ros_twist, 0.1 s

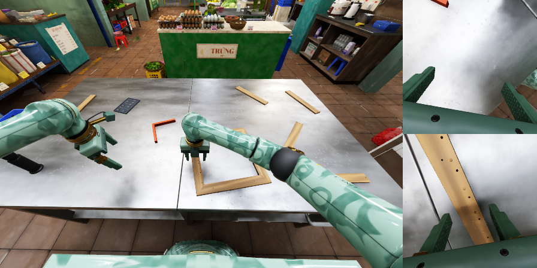R 468 30 35, 0 0 -100, 0 -100 0, 62. L 424 324 134, 11 -18 -98, -86 -50 0, 110. Base. Head 1 50. Camera 164 2 559, 65 1 -76, 2 -100 0

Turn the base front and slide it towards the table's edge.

right_twist: {linear: {x: -0.022, y: -0.105, z: 0.115}, angular: {x: 0.09, y: -0.10, z: 0.35}}
right_gripper: {position: 0.062}
left_twist: {linear: {x: 0.000, y: 0.000, z: 0.000}, angular: {x: 0.00, y: 0.00, z: 0.00}}
left_gripper: {position: 0.110}
cmd_vel: {linear: {x: 0.000, y: 0.000}, angular: {z: 0.00}}
head: {pan: 0.00, tilt: 0.00}
